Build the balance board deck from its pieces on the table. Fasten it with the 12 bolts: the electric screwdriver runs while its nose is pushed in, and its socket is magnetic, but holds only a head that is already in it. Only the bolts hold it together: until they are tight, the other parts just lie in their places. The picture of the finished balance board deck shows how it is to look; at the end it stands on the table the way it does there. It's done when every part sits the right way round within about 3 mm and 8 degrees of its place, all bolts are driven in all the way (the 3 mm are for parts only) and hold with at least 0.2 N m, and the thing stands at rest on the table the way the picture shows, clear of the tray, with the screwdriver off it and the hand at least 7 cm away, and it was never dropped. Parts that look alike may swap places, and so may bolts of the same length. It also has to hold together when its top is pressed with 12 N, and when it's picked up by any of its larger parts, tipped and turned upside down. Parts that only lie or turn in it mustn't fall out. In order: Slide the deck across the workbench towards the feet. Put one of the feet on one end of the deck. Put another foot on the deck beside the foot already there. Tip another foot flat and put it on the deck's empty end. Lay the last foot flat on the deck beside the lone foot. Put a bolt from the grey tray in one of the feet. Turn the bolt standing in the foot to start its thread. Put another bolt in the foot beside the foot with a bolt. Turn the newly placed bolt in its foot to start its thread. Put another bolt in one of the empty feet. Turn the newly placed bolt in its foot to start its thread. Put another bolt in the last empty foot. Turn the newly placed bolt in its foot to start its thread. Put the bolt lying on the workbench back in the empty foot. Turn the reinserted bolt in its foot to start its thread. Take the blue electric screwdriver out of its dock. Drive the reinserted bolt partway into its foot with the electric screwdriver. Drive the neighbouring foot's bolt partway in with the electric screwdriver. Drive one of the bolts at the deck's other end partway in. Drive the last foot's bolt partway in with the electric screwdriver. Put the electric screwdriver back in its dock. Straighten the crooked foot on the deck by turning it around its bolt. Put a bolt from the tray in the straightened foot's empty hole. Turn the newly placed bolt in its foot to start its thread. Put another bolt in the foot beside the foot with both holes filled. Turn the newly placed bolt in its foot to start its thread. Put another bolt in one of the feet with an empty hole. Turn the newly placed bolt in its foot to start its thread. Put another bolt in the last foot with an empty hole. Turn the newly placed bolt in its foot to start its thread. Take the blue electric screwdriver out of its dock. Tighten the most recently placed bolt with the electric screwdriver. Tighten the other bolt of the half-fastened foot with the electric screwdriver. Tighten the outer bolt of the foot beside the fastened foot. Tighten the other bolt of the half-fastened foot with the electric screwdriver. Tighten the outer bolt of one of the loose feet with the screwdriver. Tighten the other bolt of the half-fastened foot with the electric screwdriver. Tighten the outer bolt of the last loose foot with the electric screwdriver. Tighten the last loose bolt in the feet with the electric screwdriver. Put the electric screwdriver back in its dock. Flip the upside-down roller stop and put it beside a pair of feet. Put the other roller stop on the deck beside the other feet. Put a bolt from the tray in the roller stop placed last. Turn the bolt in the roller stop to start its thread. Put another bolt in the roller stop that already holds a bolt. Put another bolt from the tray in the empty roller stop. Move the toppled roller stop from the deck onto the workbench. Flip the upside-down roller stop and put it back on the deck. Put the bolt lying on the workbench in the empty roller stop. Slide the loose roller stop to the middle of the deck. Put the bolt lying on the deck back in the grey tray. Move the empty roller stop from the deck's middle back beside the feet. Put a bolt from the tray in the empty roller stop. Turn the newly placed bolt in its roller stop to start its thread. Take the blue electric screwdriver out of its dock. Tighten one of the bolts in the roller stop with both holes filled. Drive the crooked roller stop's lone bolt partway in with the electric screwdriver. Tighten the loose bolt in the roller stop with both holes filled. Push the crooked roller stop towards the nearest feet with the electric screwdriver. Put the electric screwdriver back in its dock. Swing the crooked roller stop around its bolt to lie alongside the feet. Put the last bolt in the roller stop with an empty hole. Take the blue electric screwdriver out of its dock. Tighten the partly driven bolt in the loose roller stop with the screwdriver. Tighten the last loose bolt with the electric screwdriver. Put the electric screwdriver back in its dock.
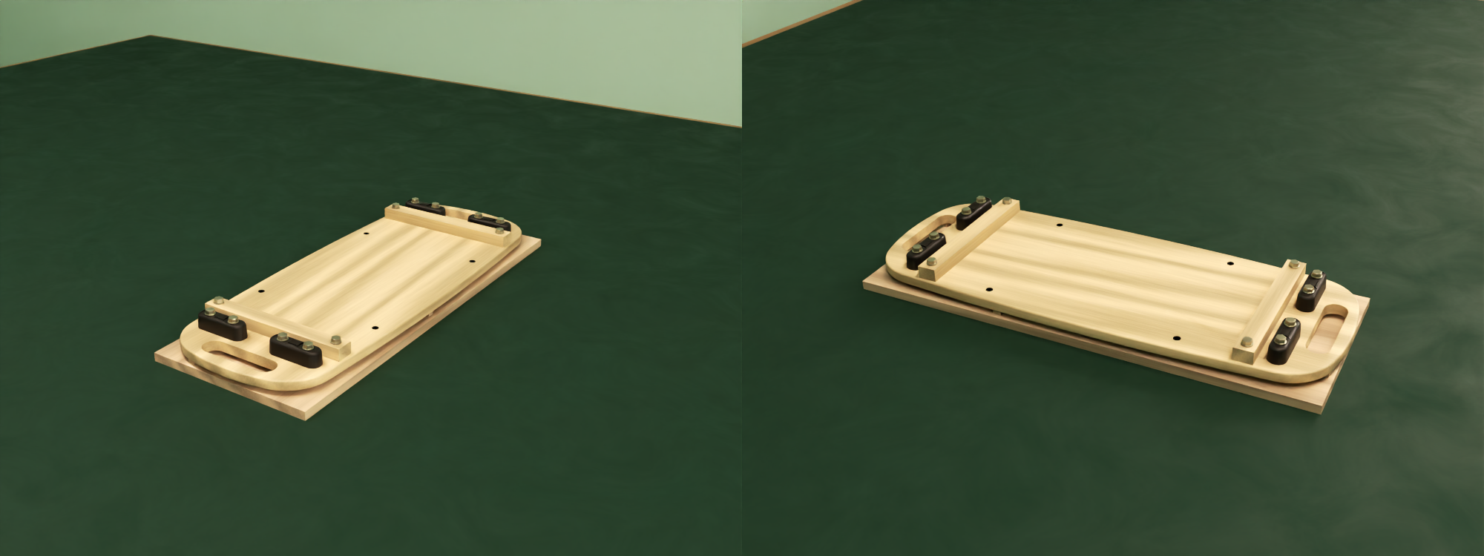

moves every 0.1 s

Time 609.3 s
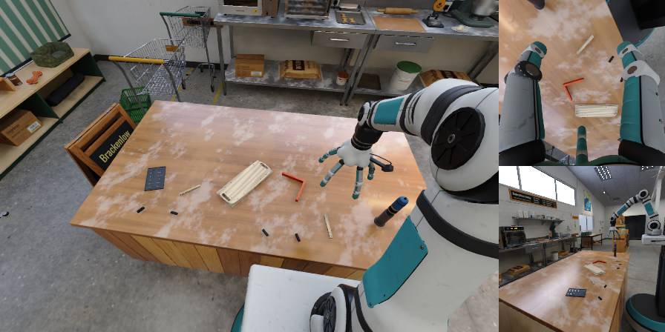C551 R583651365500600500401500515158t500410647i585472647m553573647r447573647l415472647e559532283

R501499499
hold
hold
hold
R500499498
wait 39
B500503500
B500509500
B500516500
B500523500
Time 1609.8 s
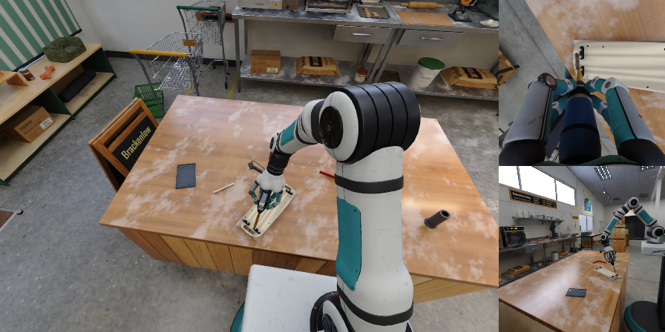C551 R513683352480593469598517489027t500473646i520493646m510515645r487515646l476492646e540547309

R480490491514500492500t501531480
R477492492515499491500t501531480
R476493493516500491500t501531480r523467468
R476493492516500491500t501531480
R479495492514500492500t501531480
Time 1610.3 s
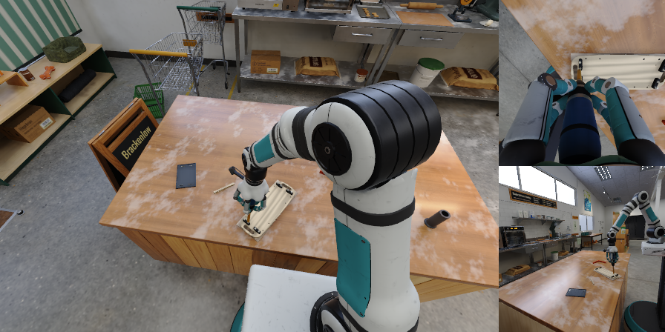C551 R501680349497600496600503493027t500473646i520493646m510515645r487515646l476492646e533539294

R484498494511500494500t501531480
R491500497506500497500t501531480
Rt501531480
Rt501531480
R501498499t501531480
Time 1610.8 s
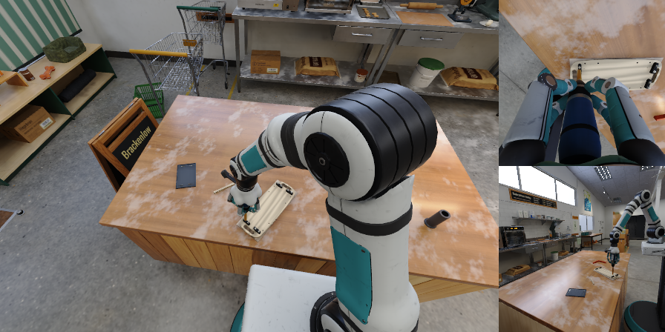C551 R498680349501600504600500493027t500473646i520493646m510515645r487515646l476492646e530538291

Rt501531480
Rt501531480
Rt501531480
Rt501531480
Rt501531480
Rt501531480
Rt501531480
Rt501531480m478470470
Rt501531480
Rt501531480
Rt501531480
Rt501531480
Rt501531480
Rt501531480
Rt501531480
Rt501531480
R500499501t501531480
R499500503t501531480i459512465
R498501504500500499500t501531480l541510468
R499501503t501531480
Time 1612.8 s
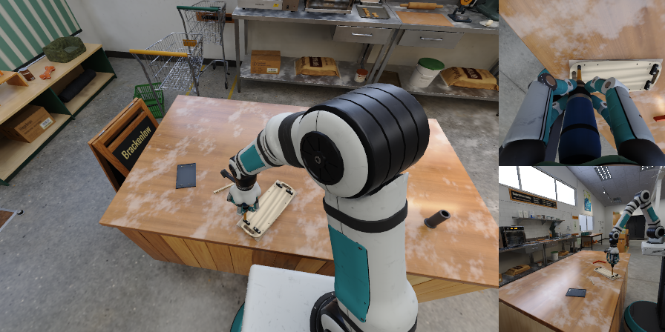C551 R497681350501600504600499493027t500473646i520493646m510515645r487515646l476492646e529539293

R500501500t501531480
R501500499t501531480
R501500499t501531480
R501501499t501531480
R501502499t501531480
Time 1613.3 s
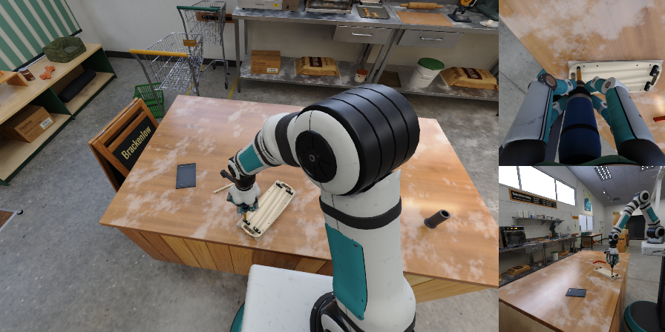C551 R497683351502600504600499493027t500473646i520493646m510515645r487515646l476492646e528540294

R501501499t501531480
R501503499t501531480
R501504499t501531480
R501504499t501531480
Rt501531480
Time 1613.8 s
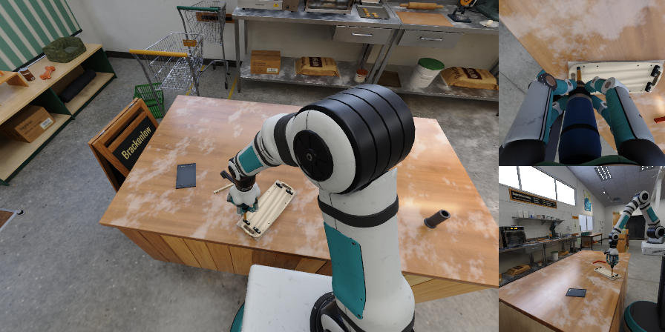C551 R497684351502600504600499493027t500473646i520493646m510515645r487515646l476492646e527540295

R501503499t501531480
Rt501531480r523467468
R501503500t501531480
Rt501531480m479470470
R502503498t501531480
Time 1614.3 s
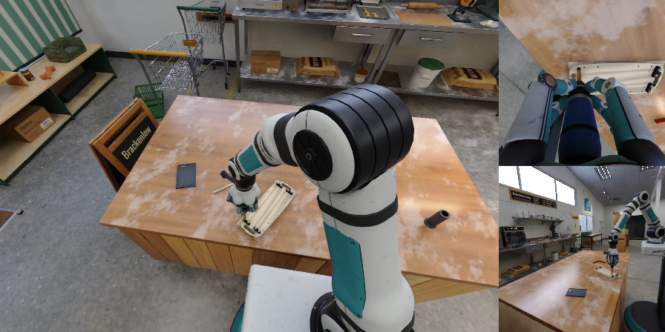C551 R496684351501600504600499493027t500473646i520493646m510515645r487515646l476492646e527541295

Rt501531480
R502503499t501531480
Rt501531480
R503503499t501531480i459511466
Rt501531480
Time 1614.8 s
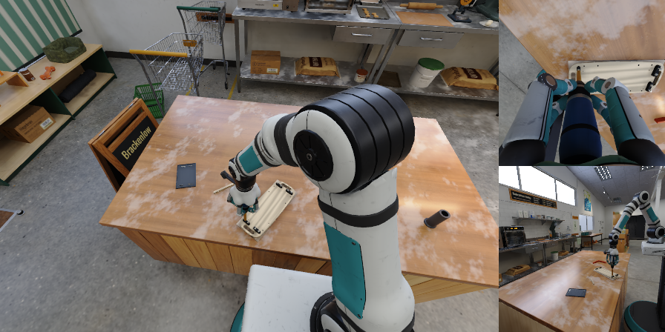C551 R497684351502600503600499493027t500473646i520493646m510515645r487515646l476492646e527541295

R500504501t501531480
R500504501t501531480l542510468
R501504499t501531480
Rt501531480
R499505497t501531480
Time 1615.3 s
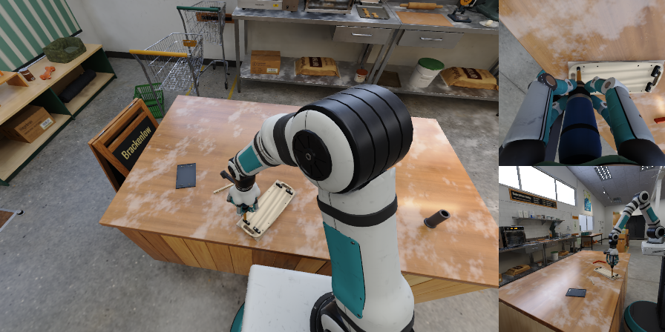C551 R496684351502600503600499493027t500473646i520493646m510515645r487515646l476492646e527541295

R500505499t501531480
Rt501531480
R504505498t501531480i460511467m479470471
Rt501531480
R501506499t500530481i461513467m478469468r526467465l540513468
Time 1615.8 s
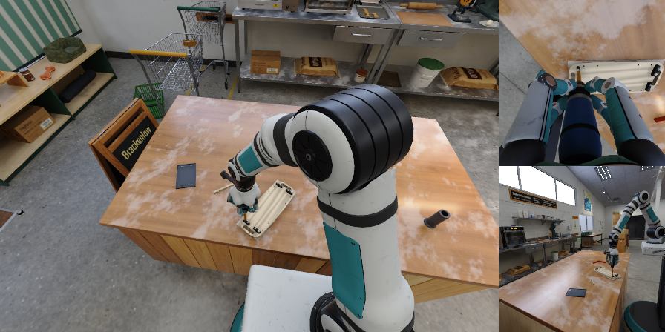C551 R497684351502600503600498493027t500473646i520493646m510515645r487515646l476492646e527541295

R500499501l541514468
hold
Rl541512468
Ri461514467m477469468
Rr525466465
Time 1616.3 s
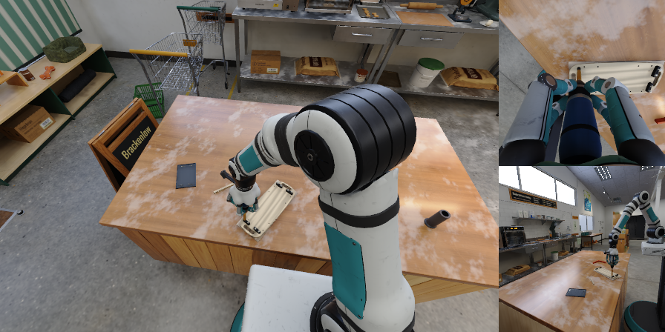C551 R496683351501600504600499493027t500473646i520493646m511514645r488516646l476493646e528540294

hold
hold
hold
R501500499
R500500499
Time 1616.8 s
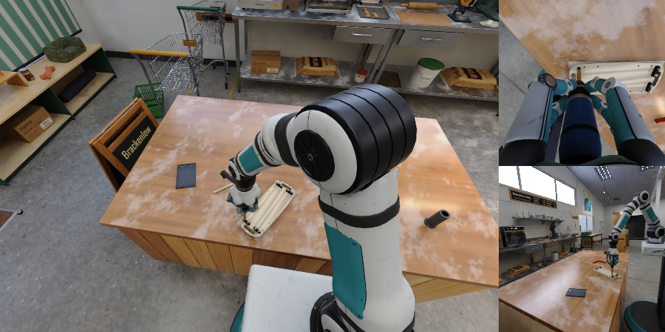C551 R497683351501600504600499493027t500473646i520493646m510515645r487515646l476492646e528540294

Rr525466465
hold
hold
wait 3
R501501499l541511468
R501503499
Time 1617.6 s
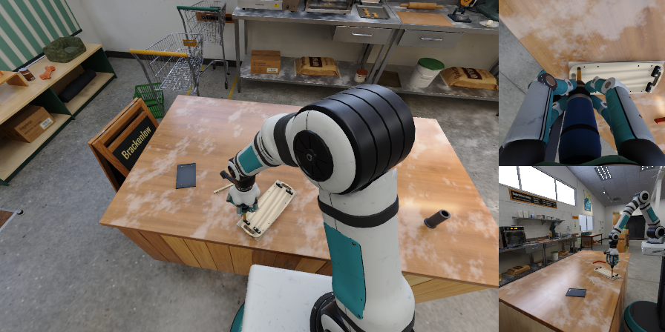C551 R496684351501600504600499493027t500473646i520493646m510515645r487515646l476492646e527540295

R501503500
hold
R501502499
hold
hold
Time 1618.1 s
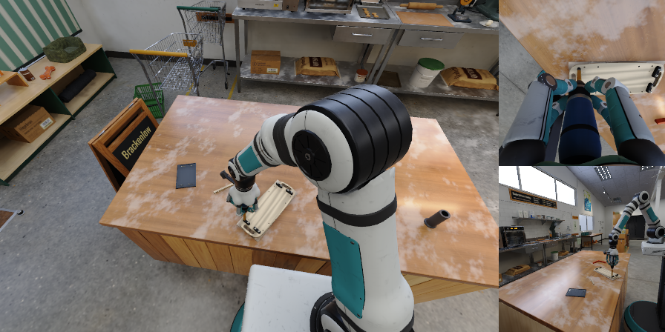C551 R496684351501600504600499493027t500473646i520493646m510515645r487515646l476492646e527541295

R501502498
R501502497
R502502497m477469468
R503502498
R503502499
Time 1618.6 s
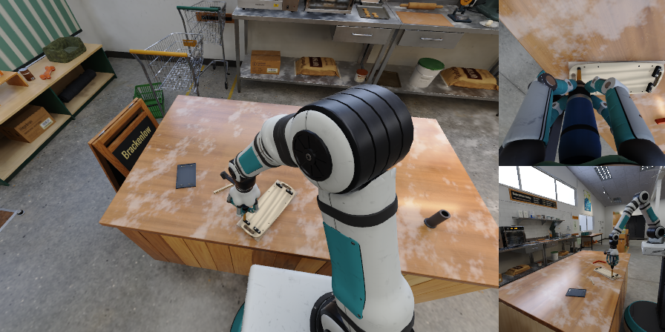C551 R497684351501600504600499493027t500473646i520493646m510515645r487515646l476492646e527541295

R502502500r525466465
R502502501
R501502501
R500502500
R499502500
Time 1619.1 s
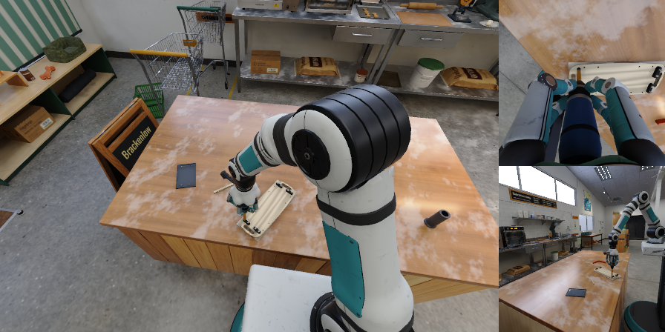C551 R496685351501600503600499493027t500473646i520493646m510515645r487515646l476492646e527541296

R499502499
hold
R500502498
R501502498
R502502499
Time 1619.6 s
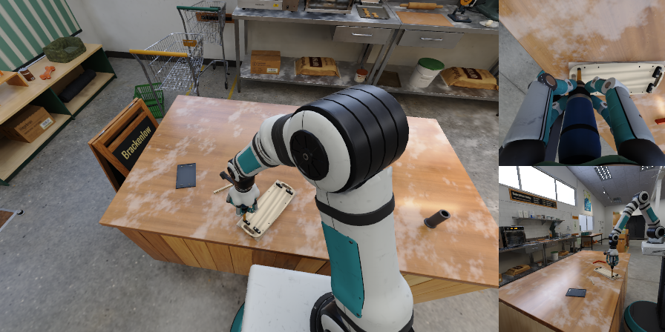C551 R496685351502600504600499493027t500473646i520493646m510515645r487515646l476492646e527541295

hold
R502502499i461513467
hold
R502502499
hold
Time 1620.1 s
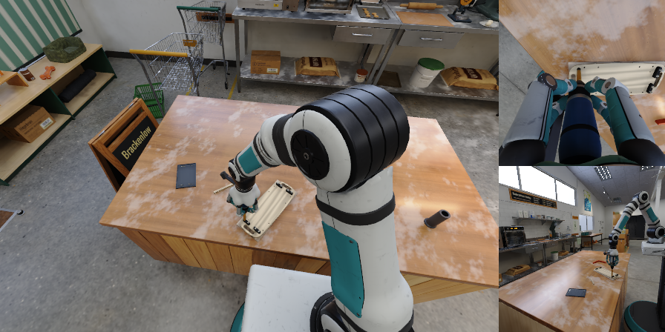C551 R496685351501600504600499493027t500473646i520493646m510515645r487515646l476492646e527541296

hold
R501502499
hold
hold
hold
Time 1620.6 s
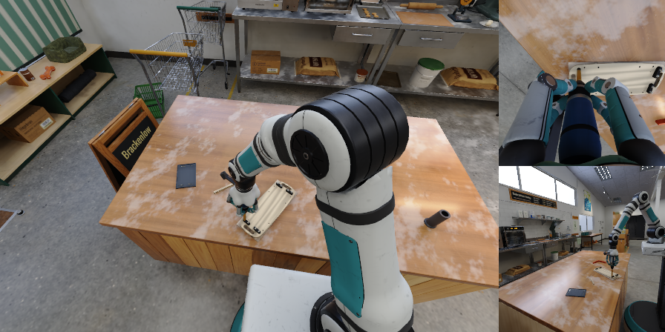C551 R496685351501600504600499493027t500473646i520493646m510515645r487515646l476492646e527541296

hold
R502502499
Ri461512467
R501502499l541512468
hold
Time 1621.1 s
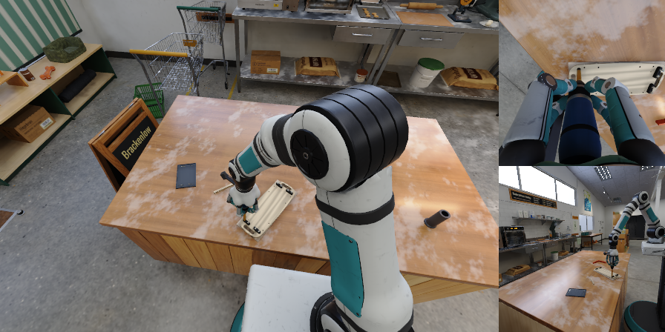C551 R496685351501600504600499493027t500473646i520493646m510515645r487515646l476492646e527541296

R501502499
hold
R501502499
hold
R501502499
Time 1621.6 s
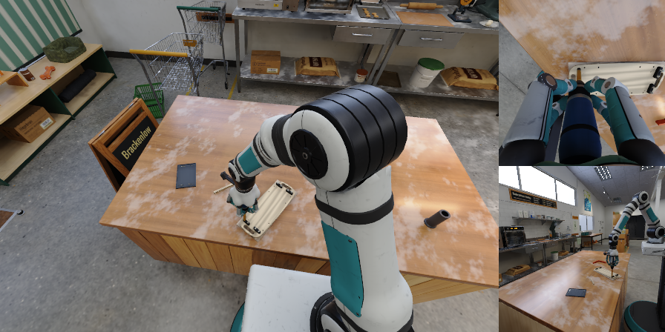C551 R496686351501600504600499493027t500473646i520491646m512514645r489516646l476494646e527541296

Rl541510468
Ri461516467m474471468r520464466l541506469
R502502500i460515466
Rr523465465l541509468
Rl541510468
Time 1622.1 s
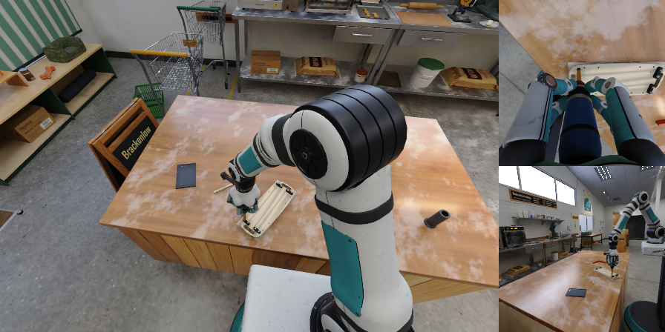C551 R496686351501600504600499493027t500473646i520493646m510515645r487515646l476492646e527541296

Ri461513467l541511468
hold
hold
hold
hold
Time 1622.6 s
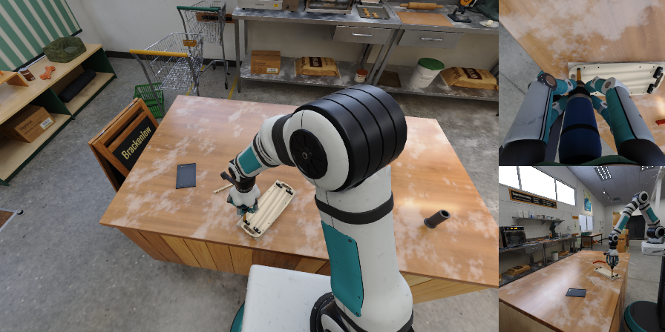C551 R496686351501600504600499493027t500473646i520493646m510515645r487515646l476492646e527541296

hold
hold
hold
hold
hold
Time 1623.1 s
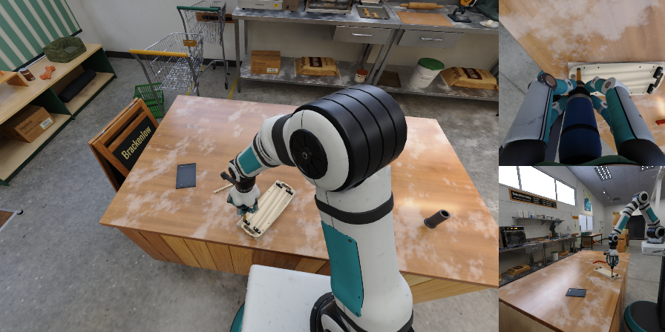C551 R496686351501600504600499493027t500473646i520493646m510515645r487515646l476492646e527541296

hold
hold
hold
hold
hold
R501502499
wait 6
Ri460513467
R502501499
R503498500500500501500
R507497502497500504500
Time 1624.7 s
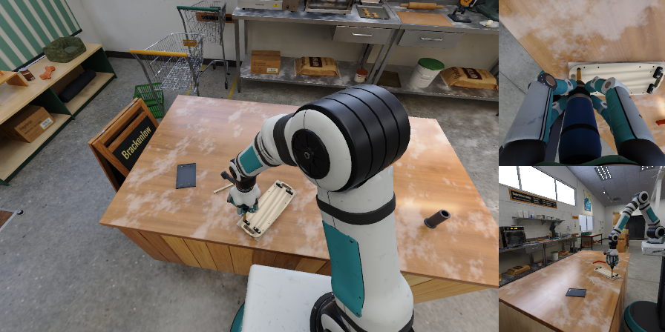C551 R497685351500600503600500493027t500473646i520493646m510515645r487515646l476492646e527541296

R514500506493500510500
R519503509491500515500l541510468
R520504511490500516500
R520506511490500516500
R519507512490500517500
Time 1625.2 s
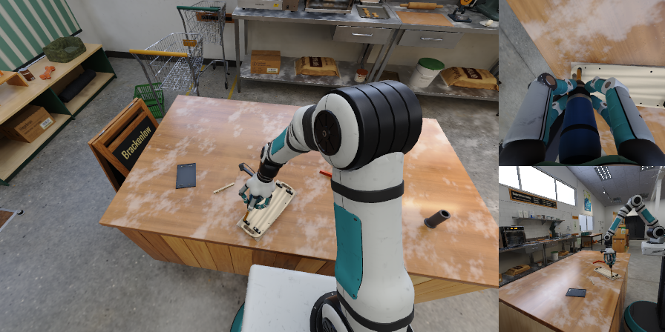C551 R504686356476596488597523491027t500473646i520493646m510515645r487515646l476492646e536544305

R516504510491500514500
R510498505495500508500m478469468
R504490500
R500484496502500498500i460512467
R496483493504500494500
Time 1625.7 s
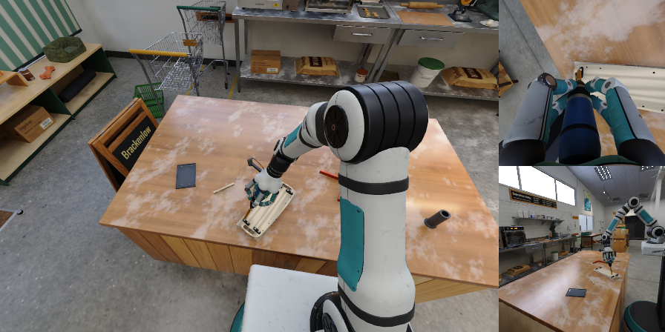C551 R508684357465592481594533489027t500473646i520493646m510515645r487515646l476492646e541546308

R492487488507500489500
R489490485509500485500l541511468
R488491483510500483500
R488492483510500483500
R488494484510500484500
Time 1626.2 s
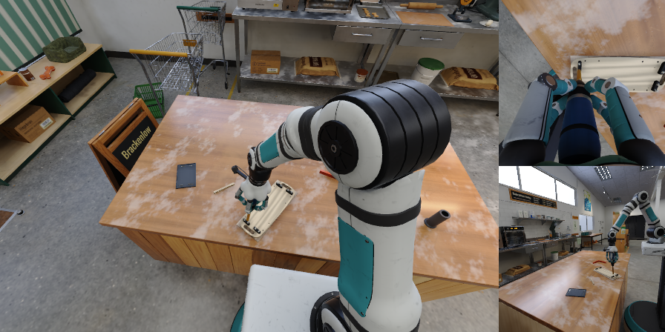C551 R502680350493600498599507493027t500473646i520493646m510515645r487515646l476492646e534538294

R490497487508500488500
R494504492505500494500
R498506497
R501504499
Rr525466465
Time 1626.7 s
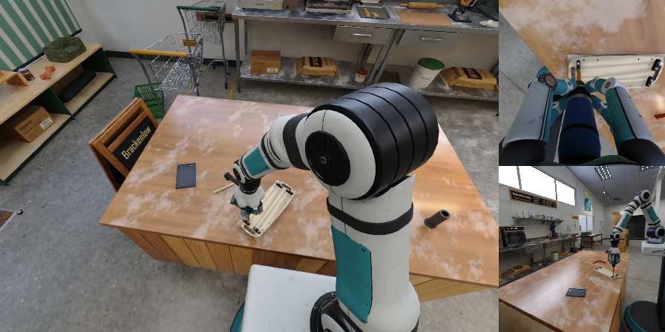C551 R500682348501600504600499493027t500473646i520493646m510515645r487515646l476492646e530538291

R501498498
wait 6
Rt501530481
Rt501530481
Rt501530481
Rt501530481
Rt501530481
R501499499t501530481
R501500499t501530481
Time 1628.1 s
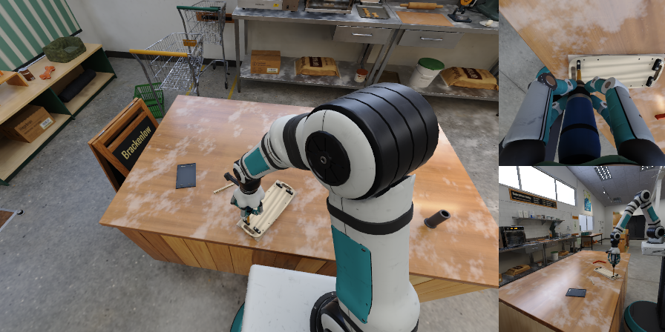C551 R500682347501600504600499493027t500473646i520493646m510515645r487515646l476492646e530538292

R501501499t501530481
R501501499t501530481
R501501499t501530481r524466465
R501501499t501530481
R501502499t501530481
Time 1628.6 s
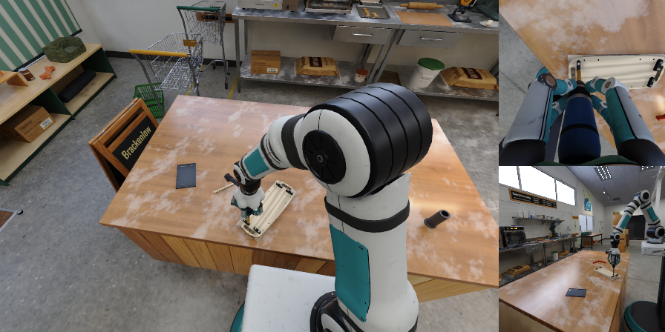C551 R500684348501600504600499493027t500473646i520493646m510515645r487515646l476492646e529539293

R500503499t501530481
R500503499t501530481i460512467
R500504499t501530481
R501504499t501530481
Rt501530481
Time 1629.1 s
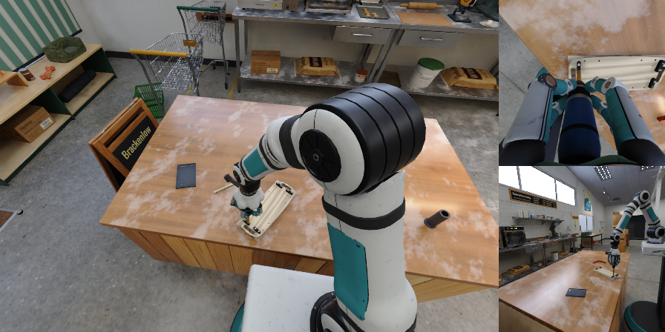C551 R500685348501600504600499493027t500473646i520493646m510515645r487515646l476492646e529539294

R501502499t501530481
R501503499t501530481
Rt501530481
Rt501530481
R501502498t501530481
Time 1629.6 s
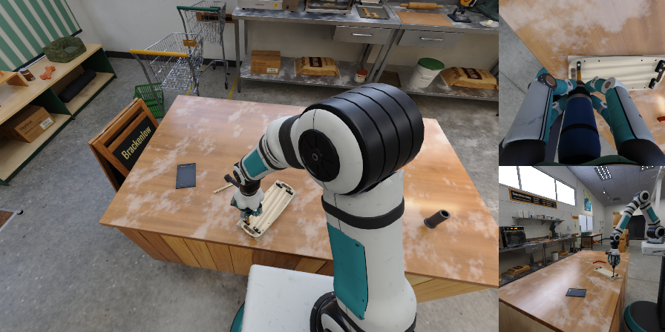C551 R500685348501600504600499493027t500473646i520493646m510515645r487515646l476492646e529540294

Rt501530481
R502502499t501530481
Rt501530481
R502502499t501530481
Rt501530481
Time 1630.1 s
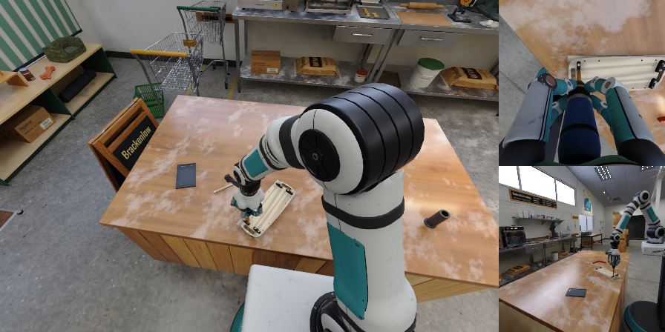C551 R500685348501600504600499493027t500473646i520493646m510514645r487515646l476492646e529540294

R501502500t501530481
Rt501530481
R500503499t501530481
Rt501530481
Rt501530481
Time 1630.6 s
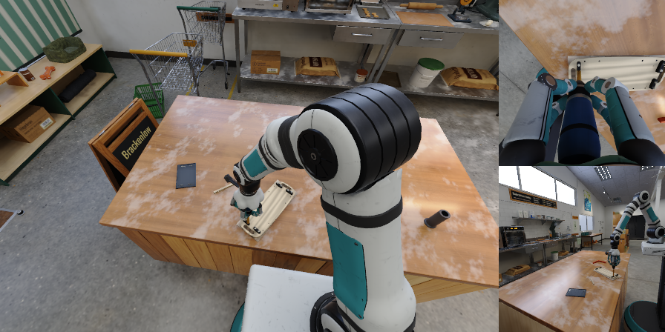C551 R500686348501600504600499493027t500473646i520493646m510515645r487515646l476492646e528540294

R501502498t501530481
Rt501530481r523465466l542508468
Rt501530481i460516466m474471468r520464466l542505469
R502502499t501530481i460514466m476470468l542508469
Rt501530481r523466466
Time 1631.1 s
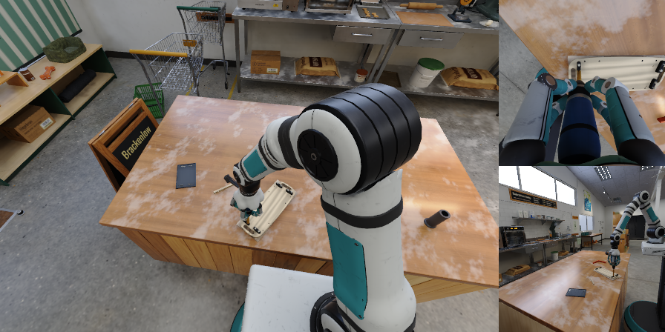C551 R500686348501600504600499493027t500473646i520492646m510514645r487515646l476492646e528540294

Rt501531481l542510468
Rt501531481
Rt501531481
Rt501531481
Rt501531481
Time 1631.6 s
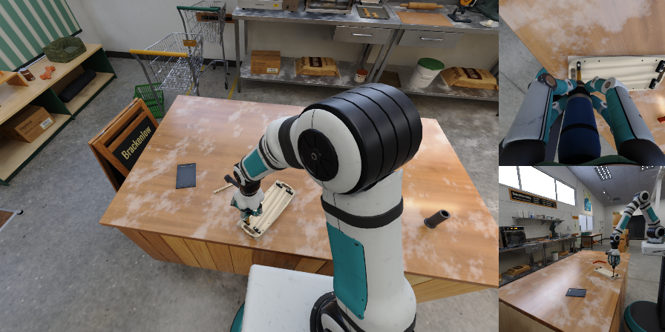C551 R500686348501600504600499493027t500473646i520493646m510514645r487515646l476492646e529540294

Rt501531481
Rt501531481i460512466
Rt501531481
Rt501531481
Rt501531481
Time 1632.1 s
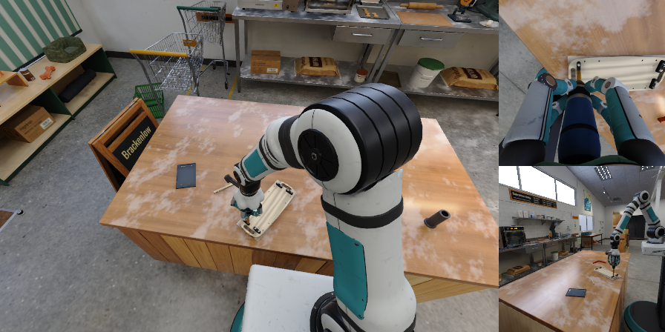C551 R500686348501600504600499493027t500473646i520493646m510514645r487515646l476492646e529540294

Rt501531481
Rt501531481
Rt501531481
Rt501531481
Rt501531481m478470469
Rt501531481
Rt501531481
R502500499t501531481
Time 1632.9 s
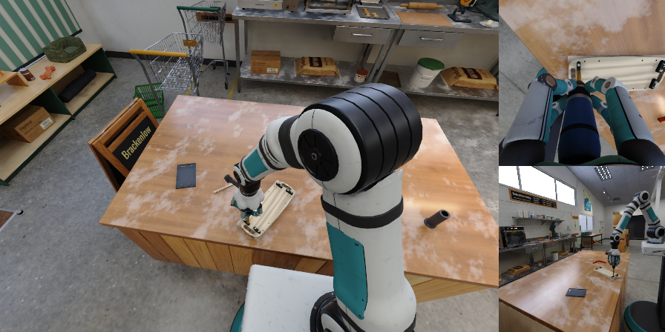C551 R500686348501600504600499493027t500473646i520493646m510514645r487515646l476492646e529540294

R502497499t501531481
R507498504496500505500t501531481
R514501510490500511500t501531481
R519503515487500514500t501531481
R519505515487500515500t501531481i460513466
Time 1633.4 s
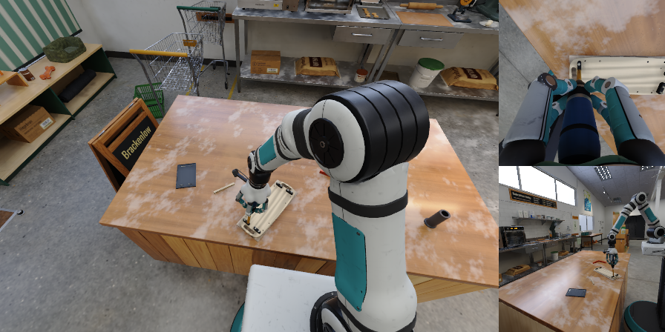C551 R504685351488599492599511492027t500473646i520492646m510514645r487515646l476492646e534541300

R518506514488500515500t501531481r523466467
R518507513488500515500t501531481
R513502510491500511500t501531481
R508495505495500506500t501531481
R505487503t501531481l542510467
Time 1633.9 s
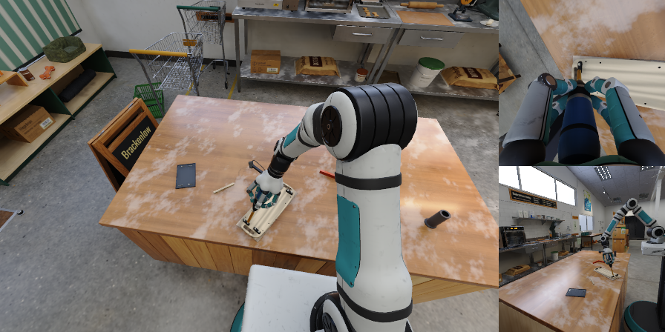C551 R510687356467591474595531488027t500473646i520493646m510515645r487515646l476492646e541549311

R506483505501500499500t501531481
R513485517505500495500t501531481
R521491529507500492500t501531481
R525494535508500490500t501531481
R525495536509500489500t501531481
